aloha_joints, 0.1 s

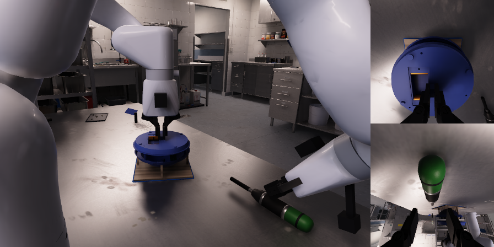R joints 10 27 -35 118 57 76 -149, 510 -362 77, 0 70 -72, -100 0 -1, 52. L joints 46 12 1 121 0 47 110, 395 -31 124, 0 0 -100, 89 -46 0, 7. Camera 101 -587 343, 54 79 -30, 83 -56 1
[0.800, 0.203, 0.021, 2.109, 0.002, 0.827, 1.919, 0.08, 0.167, 0.475, -0.605, 2.059, 0.990, 1.327, -2.593, 0.59]

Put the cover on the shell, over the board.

[0.799, 0.207, 0.021, 2.107, 0.001, 0.825, 1.918, 0.00, 0.167, 0.475, -0.605, 2.059, 0.990, 1.327, -2.593, 0.59]
